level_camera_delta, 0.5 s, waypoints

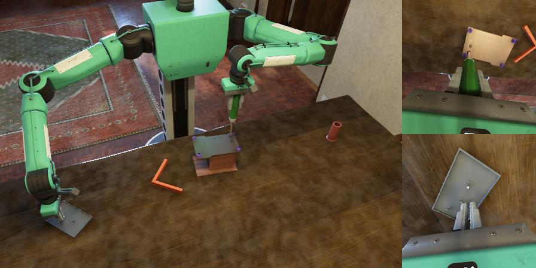R -489 1053 619, 0 100 0, 21 0 -98, 6. L 145 797 950, -1 100 1, -96 -1 -27, 29. Camera 1096, 2 71 71, 100 -2 0

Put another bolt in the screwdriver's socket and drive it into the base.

R500500500500500500502 L500506500500500500472
